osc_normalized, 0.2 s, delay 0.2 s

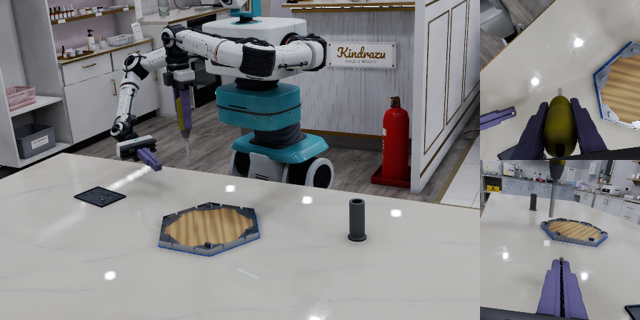R 383 -146 68, 16 96 -23, 99 -17 0, 2. L 375 11 236, 0 1 -100, 30 95 1, 34. Base. Camera 1464 1359 721, -66 -68 -34, -70 71 -7

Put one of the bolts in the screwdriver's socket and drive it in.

[0.003, 0.000, -0.001, 0.002, 0.000, 0.006, 1.00, 0.032, -0.259, -0.018, 0.000, 0.000, 0.000, 0.63, 0.000, 0.000, 0.000]
